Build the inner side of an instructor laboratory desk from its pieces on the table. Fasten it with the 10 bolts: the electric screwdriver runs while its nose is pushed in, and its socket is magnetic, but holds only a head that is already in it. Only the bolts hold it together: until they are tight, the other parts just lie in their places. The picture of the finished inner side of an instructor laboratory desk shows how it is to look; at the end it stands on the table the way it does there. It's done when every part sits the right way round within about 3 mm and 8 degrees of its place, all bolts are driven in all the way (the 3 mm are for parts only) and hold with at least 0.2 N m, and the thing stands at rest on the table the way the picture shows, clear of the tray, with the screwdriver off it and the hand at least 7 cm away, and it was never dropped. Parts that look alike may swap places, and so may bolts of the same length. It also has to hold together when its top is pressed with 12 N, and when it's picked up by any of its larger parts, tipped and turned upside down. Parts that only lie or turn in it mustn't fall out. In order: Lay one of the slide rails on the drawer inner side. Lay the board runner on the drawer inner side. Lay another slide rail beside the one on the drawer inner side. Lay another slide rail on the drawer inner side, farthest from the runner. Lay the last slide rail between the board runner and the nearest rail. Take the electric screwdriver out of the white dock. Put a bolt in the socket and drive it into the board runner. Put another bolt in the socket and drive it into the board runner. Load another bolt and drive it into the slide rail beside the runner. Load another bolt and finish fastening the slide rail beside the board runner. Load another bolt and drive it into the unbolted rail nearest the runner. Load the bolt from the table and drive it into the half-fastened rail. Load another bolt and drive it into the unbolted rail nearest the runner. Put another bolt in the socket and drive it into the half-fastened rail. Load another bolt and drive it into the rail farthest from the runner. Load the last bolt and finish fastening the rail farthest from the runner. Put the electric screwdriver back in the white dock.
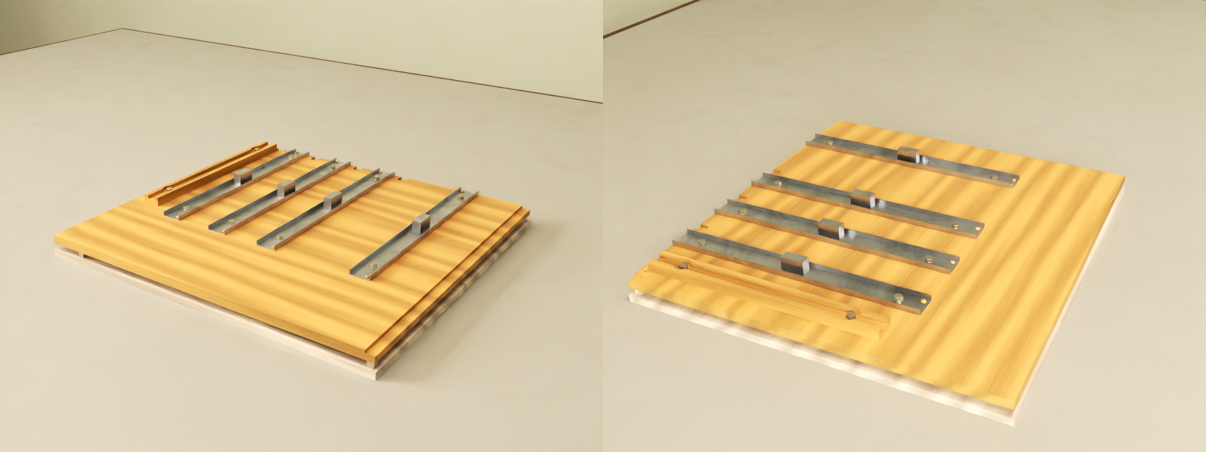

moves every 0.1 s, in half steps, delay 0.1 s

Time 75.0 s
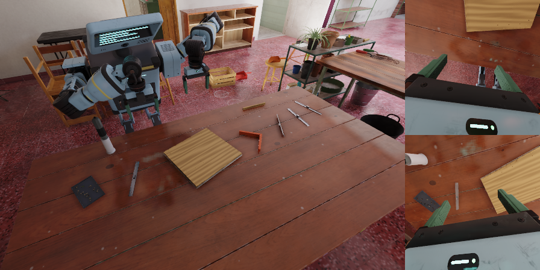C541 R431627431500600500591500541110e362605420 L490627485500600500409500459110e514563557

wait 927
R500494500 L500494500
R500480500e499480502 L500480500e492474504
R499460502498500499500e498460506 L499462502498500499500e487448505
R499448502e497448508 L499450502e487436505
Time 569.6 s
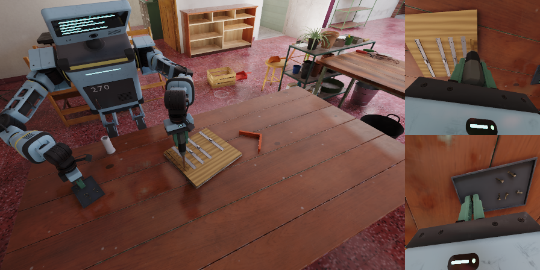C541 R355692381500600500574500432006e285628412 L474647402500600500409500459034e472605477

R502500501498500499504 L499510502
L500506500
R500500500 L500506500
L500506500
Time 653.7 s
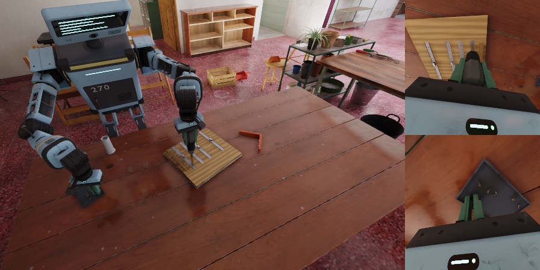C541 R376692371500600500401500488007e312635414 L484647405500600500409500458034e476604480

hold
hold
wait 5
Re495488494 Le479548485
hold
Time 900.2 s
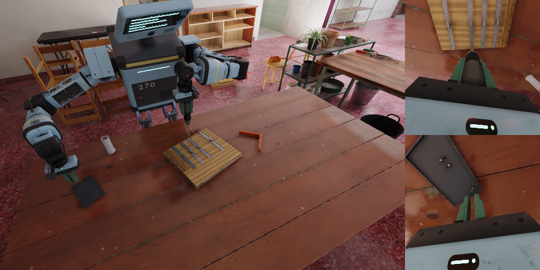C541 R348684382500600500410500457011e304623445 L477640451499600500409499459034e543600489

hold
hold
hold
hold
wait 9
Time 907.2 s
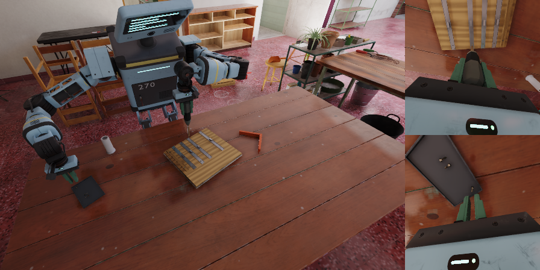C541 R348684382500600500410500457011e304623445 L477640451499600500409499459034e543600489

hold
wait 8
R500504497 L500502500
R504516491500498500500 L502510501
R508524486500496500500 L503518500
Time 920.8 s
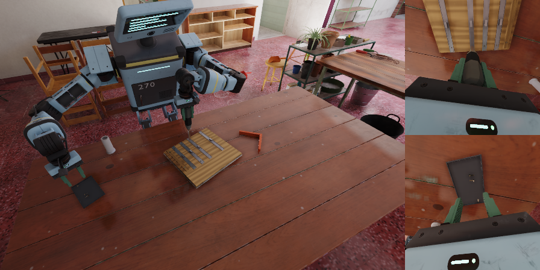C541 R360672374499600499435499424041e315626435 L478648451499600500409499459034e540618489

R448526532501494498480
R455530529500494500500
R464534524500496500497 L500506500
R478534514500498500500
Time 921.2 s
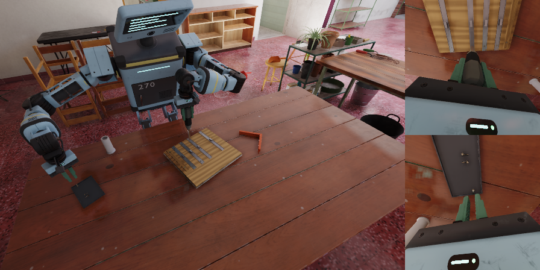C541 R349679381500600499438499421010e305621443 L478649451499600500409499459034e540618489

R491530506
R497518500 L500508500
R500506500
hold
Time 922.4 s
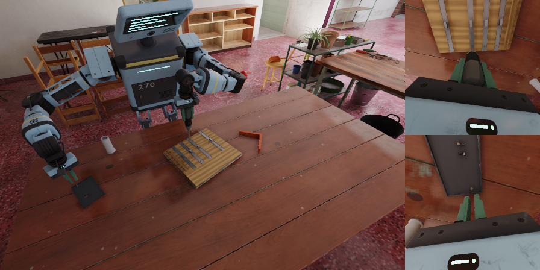C541 R347684383500600499439499421011e303621445 L478649451499600500409499459034e540619489

hold
L500508500
hold
hold
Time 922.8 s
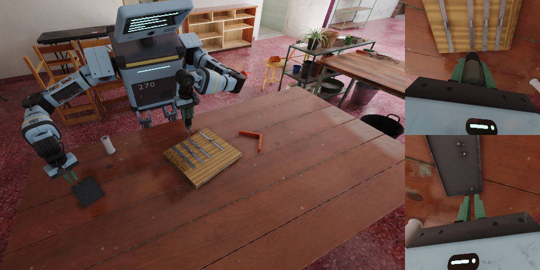C541 R347684382500600499439499421011e303621445 L478649451499600500409499459034e540619489

L500508500
hold
hold
L500508500
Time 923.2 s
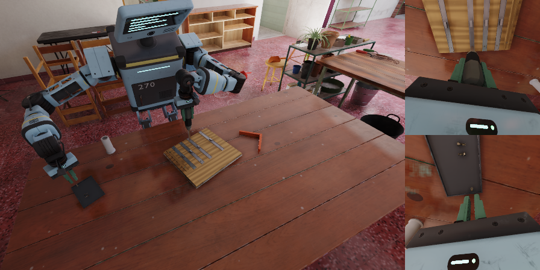C541 R347684382500600499439499421011e303621445 L478649451499600500409499459034e540619489

hold
L500508500
hold
L500508500
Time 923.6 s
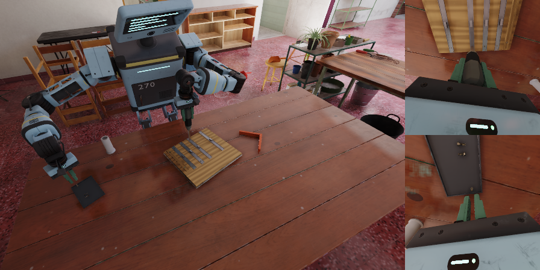C541 R347684382500600499439499421011e303621445 L478650451499600500409499459034e540619490

hold
L500510500
hold
hold
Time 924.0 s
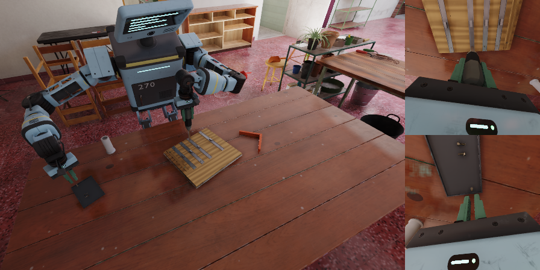C541 R347684383500600499439499421011e303621445 L478650451499600500409499459034e540619490

hold
hold
hold
hold
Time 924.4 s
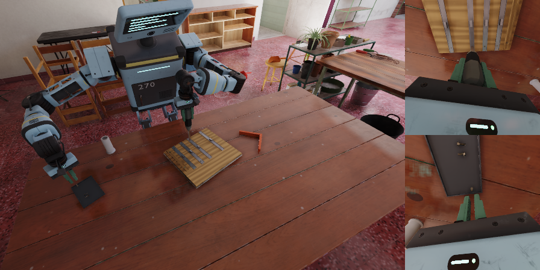C541 R347684382500600499439499421011e303621445 L478650451499600500409499459034e540619490

hold
hold
hold
hold
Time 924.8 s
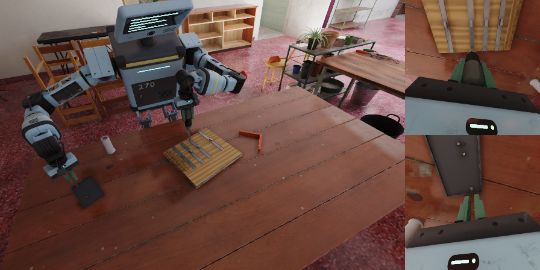C541 R347684383500600499439499421011e303621445 L478650451499600500409499459034e540619490

hold
Re503514502 Le470572501
hold
hold
hold
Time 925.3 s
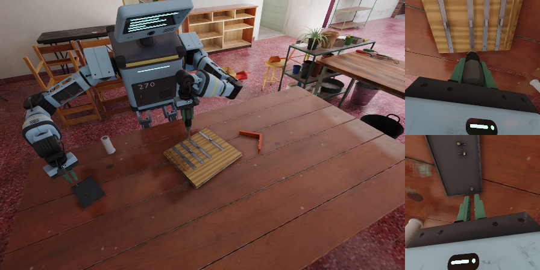C541 R347684383500600500439500421011e303623446 L478650451499600500409499459034e537627489

hold
hold
hold
hold
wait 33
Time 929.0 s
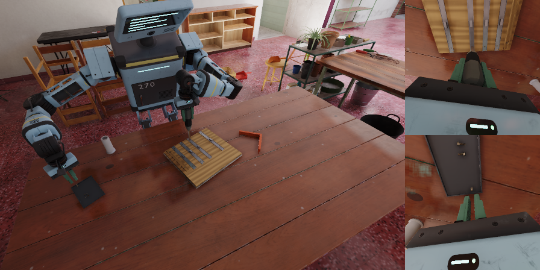C541 R347684382500600499439499421011e303623446 L478650451499600500409499459034e537628489

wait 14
R502504497500502500500 L500498500
R506512495500508500500 L500482500
R511518491500516500500 L495462494499502504500
R512522489500522500500 L488438486498504510500
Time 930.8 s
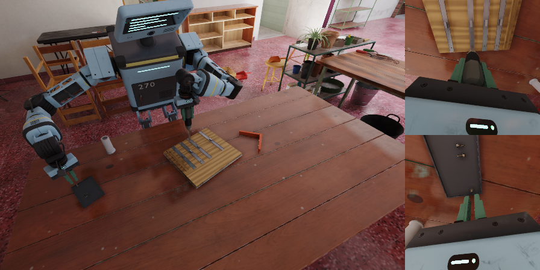C541 R348685382500600500437500423011e304624445 L478649451499600500409499459034e537627489

R510522490500518500500 L480440476496508519500
R506522495500510500500 L472458466495512528500
R502518497 L469472461491514533500
R500514500500502500500 L467476460490512535500
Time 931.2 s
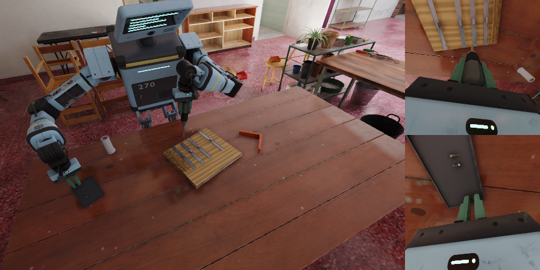C541 R350690380500600500428500431011e307628444 L474637446485599498408485464034e535623486

R499508502 L467478460489512534500
R499504502500500500497 L467480460490512532500
L468478458490512532500
L470476459487512532500
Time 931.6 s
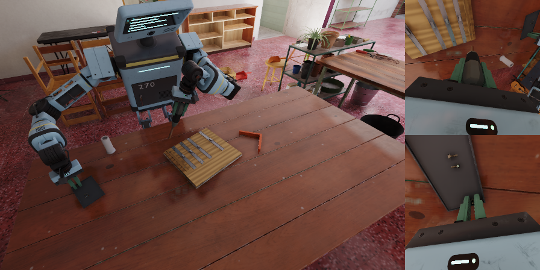C541 R350692380500600500427500432011e307629444 L466633437460591494412460475034e533626486

R500500500500500500497 L474480467488510528500
L478484475491508523500
L489490485494504513500
L496496495497500505500
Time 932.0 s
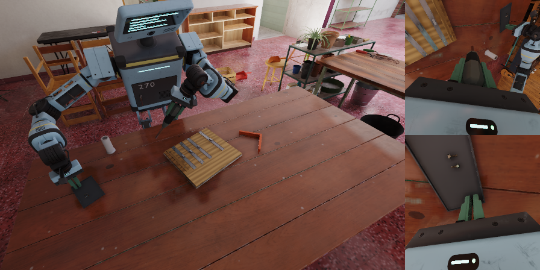C541 R350692380500600500427500432006e307629444 L461629429441580491421440486034e530630485

hold
L500498500
hold
hold
hold
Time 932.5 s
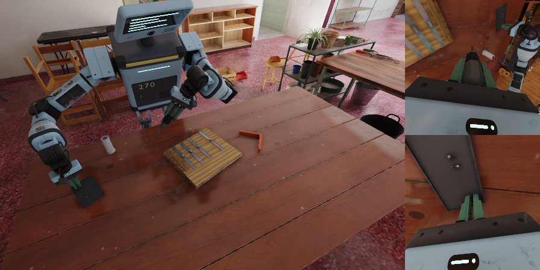C541 R350692380500600500427500432006e307629444 L460629429440579490422439487034e529631485

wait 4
R504500498
R509498491
R511498488
R511500488
R509502491
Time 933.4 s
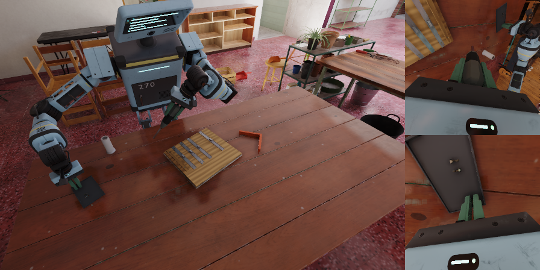C541 R351692378500600500427500432006e309630442 L460629429440579490422439487034e529631485

hold
hold
R500500500500500500505
hold
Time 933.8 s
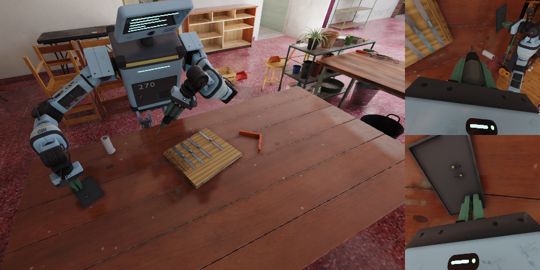C541 R352692377500600500427500432006e310631441 L460629429440579490422439487034e529631485

hold
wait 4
R496500502
R493500507
R490500510
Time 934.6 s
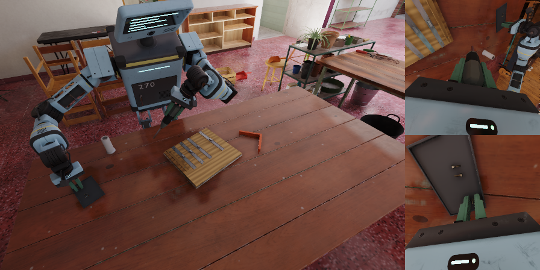C541 R352692377500600500427500432011e310631442 L460629429439579490422439487034e529631485

R490500510
R491500509
R493502507
hold
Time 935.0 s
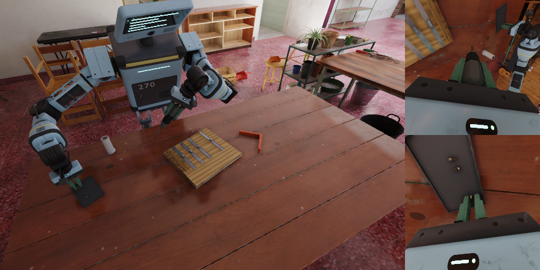C541 R350692379500600500427500432011e308629443 L460629429439579490422439487034e529631485

R498502503
hold
R499502502500500500489
hold
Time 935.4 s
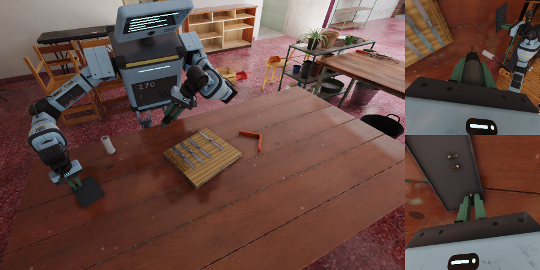C541 R350692380500600500427500432010e307629444 L460629429439579490422439487034e529631485

hold
hold
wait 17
R500502500500500500514
R500502503500500500510
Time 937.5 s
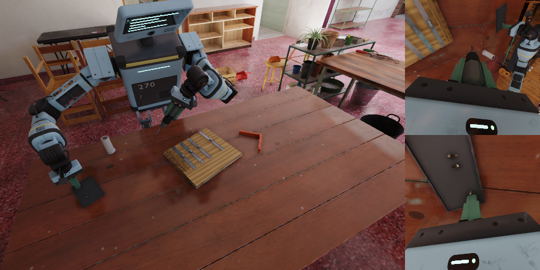C541 R350692380500600500427500432000e307629444 L460629429439579490422439487034e529631485

hold
R500504503
R499500502
R499486502
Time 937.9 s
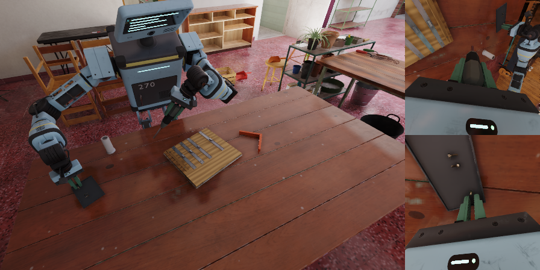C541 R350692380500600500427500432010e307628444 L460629429439579490422439487034e529631485

R504466498500500500515
R517450490500498500500
R531444483500498500527
R540450474500496500500
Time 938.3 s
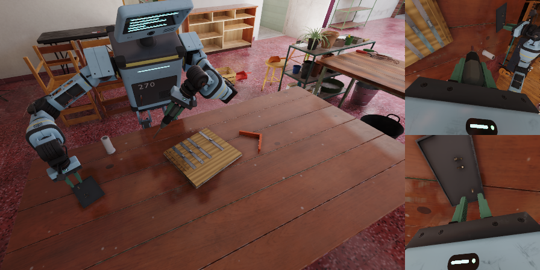C541 R352684379500600500427500431032e307627443 L460628429440579490422439487034e529631485

R545458471500496500530
R547460472500496500500
R547460474499496502529
R547462474
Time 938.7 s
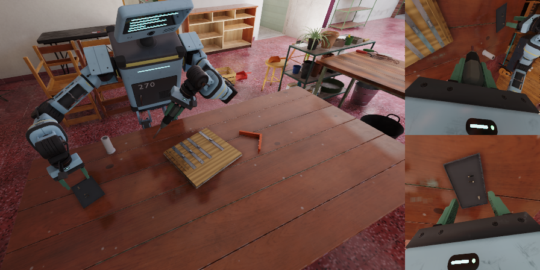C541 R362674373500600500429500429076e315629436 L460629429440579490422439487034e529631485

R543464477500498500517
R534472480500496500500
R522482486
R511490495
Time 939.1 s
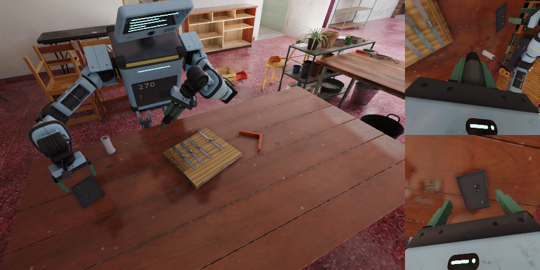C541 R371667368500600500431500427100e324629429 L460629429440579490422439487034e529631485

hold
R500500500
hold
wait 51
R500500500500500500487
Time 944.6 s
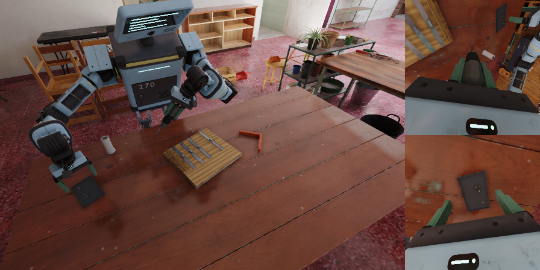C541 R371667368500600500431499427100e326628428 L460629429439579490422439487034e529631485

R491504506
R478512514500498500474
R465518519500494500500
R457522523500494500472
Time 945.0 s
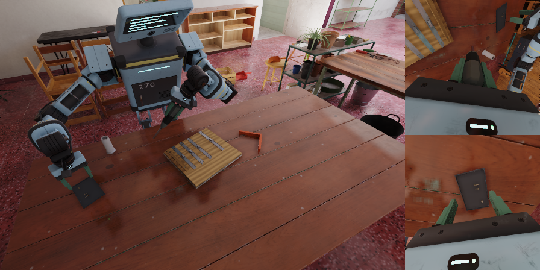C541 R368669370499600499432499427067e323628429 L460629429439579490422439487034e529631485

R453526526500494500500
R452526527501494498472
R453526528501494498500
R453526526500494500479
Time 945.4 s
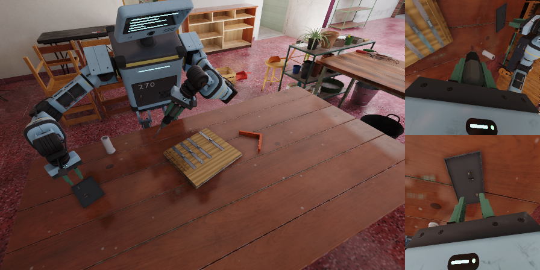C541 R358674375500600500436500424025e314627436 L460629429439579490422439487034e529631485

R457530523500494500500
R465534522500494500500
R478536514
R492530504
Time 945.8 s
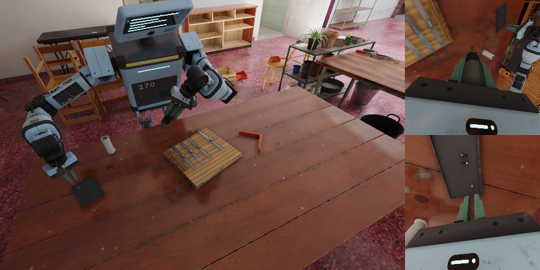C541 R349681380500600499439499421010e305624443 L460629429439579490422439487034e529631485

R499518502
R502506501500500500503
R500502500500500500503
R500500500500500500503
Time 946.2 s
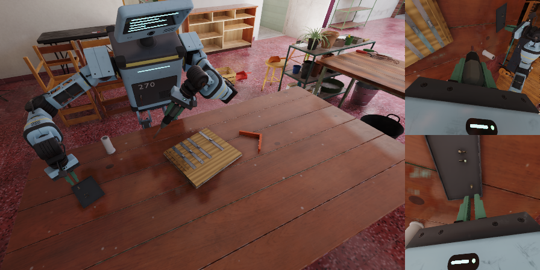C541 R349684380500600499439499421013e305624444 L460629429440579490422439487034e529631485

R500500500500500500496
hold
hold
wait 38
R500504500500506500500
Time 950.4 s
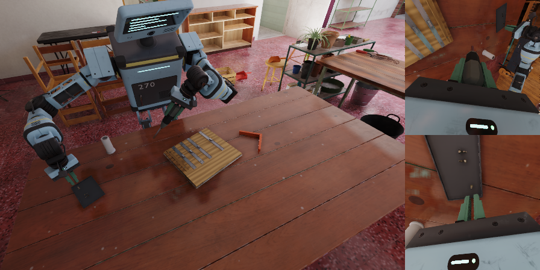C541 R349685380500600499439499421008e305624444 L460629429440579490422439487034e529631485

R504512498500514500500
R507518497500520500500
R508522496500524500500
R505522496500518500500
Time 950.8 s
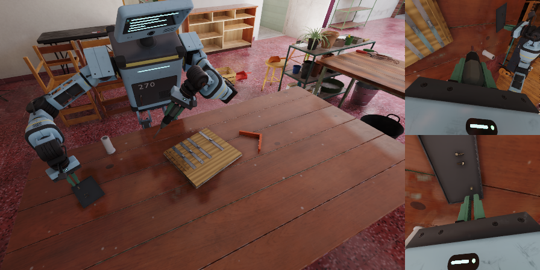C541 R350687380500600500432500427008e306626444 L460629429440579490422439487034e529631485

R501522498500508500500
R500516500
R500512500
R500506500
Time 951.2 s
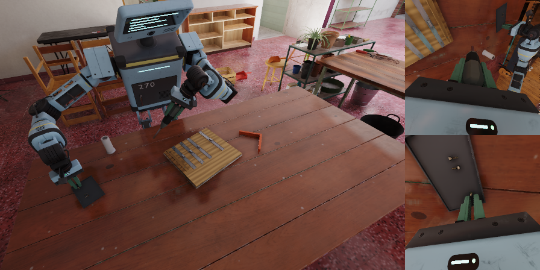C541 R350691379500600500426500433008e307629443 L460629429440579490422439487034e529631485

R500502500500500500492
hold
hold
hold
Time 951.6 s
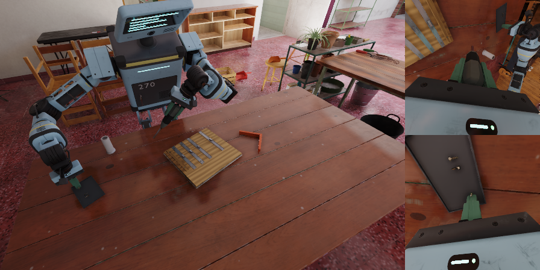C541 R351692379500600500426500433000e308629443 L460629429439579490422439487034e529631485

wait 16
R500502500500500500514
R500502500500500500510
hold
hold
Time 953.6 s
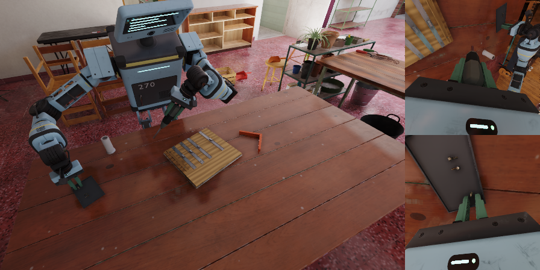C541 R350692379500600500426500433014e308629443 L460629429440579490422439487034e529631485

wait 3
R499502502
R499498502
R500484503500500500505
R507466497500500500515
